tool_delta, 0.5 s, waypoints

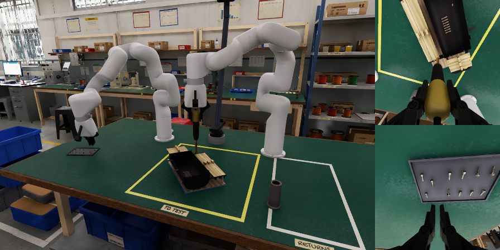R -561 472 1222, 4 97 26, -99 1 14, 8. L 34 286 1039, 1 100 1, -100 1 4, 35. Camera 530, -1 30 95, 100 2 0

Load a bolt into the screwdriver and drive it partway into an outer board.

R501500503500500500501 L500499503500500500465
